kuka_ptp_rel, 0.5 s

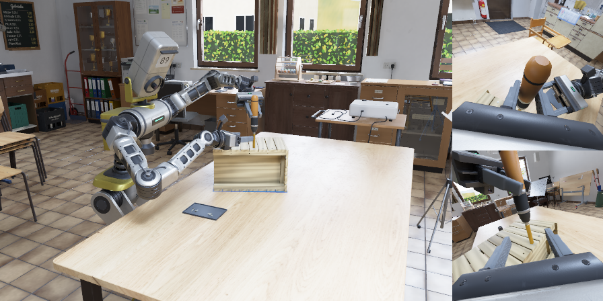R joints 56 38 -58 120 -141 31 30, 480 32 254, 56 82 -11, 83 -56 0, 70. L joints 127 48 -113 101 -48 33 -21, 517 71 343, 43 -74 -51, -86 -50 0, 30. Torso joints 321. Base. Camera 846 -1460 662, -27 92 -29, 96 28 0

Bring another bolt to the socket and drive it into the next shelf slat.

L: PTP_REL {A1 -0.19, A2 -0.09, A3 -0.19, A4 0.01, A5 -0.10, A6 -0.08, A7 0.20}
L: GRIP(0.4)
